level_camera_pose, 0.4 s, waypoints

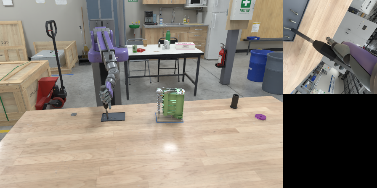R -258 511 1016, -76 34 -56, 63 13 -77, 0, tips 66 96 79, 21 45 89, 5 36 83, -11 33 78, -28 41 74. Base. Camera 659, -1 42 91, 100 1 0
R436628504424534444563513423000t500500500i500500500m500500500r500500500l500500500 B500500500

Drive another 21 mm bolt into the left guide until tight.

R436628504425535444563513423000t499500501i500498496m500499495r500499496l500500498
